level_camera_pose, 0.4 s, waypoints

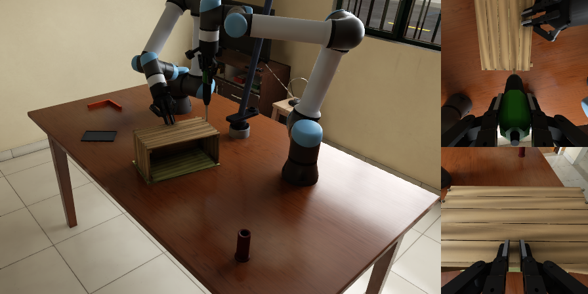R -182 695 1448, 36 70 -61, -86 0 -51, 14. L -29 521 1489, -1 100 0, -51 0 86, 33. Camera 1638, 2 49 87, 100 -4 0
R454674612536570439414500449014 L493630622499600500449500586033

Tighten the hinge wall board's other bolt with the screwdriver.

R455674612536571439414500449014 L493631622499600500449500586023
